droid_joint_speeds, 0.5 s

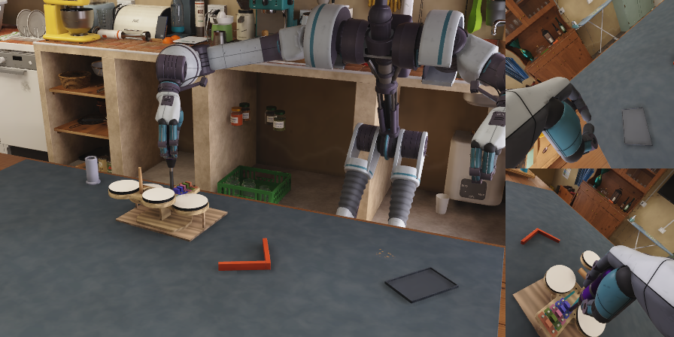R joints 39 76 -6 115 75 -59 7, 654 -455 961, 5 2 -100, 94 34 5, 24, tips 21 37 152, 33 80 154, 8 82 154. L joints 68 67 -23 115 65 -80 24, 690 400 1036, 0 0 -100, -99 17 0, 0, tips 24 -44 134, 27 -72 135, 9 -54 93. Torso joints 420. Base. Camera 2017 472 1547, -84 -41 -37, -44 90 0

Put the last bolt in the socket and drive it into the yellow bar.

[-0.01, 0.01, 0.00, 0.01, -0.02, 0.01, 0.01, 0.92, 0.001, -0.002, 0.002, 0.000, 0.000, 0.000, 0.000, 0.000, 0.000, 0.00, 0.00, 0.00, 0.00, 0.00, 0.00, 0.00, 1.00, 0.000, 0.000, 0.000, 0.000, 0.000, 0.000, 0.000, 0.000, 0.000, 0.000, 0.000, 0.000, 0.000]
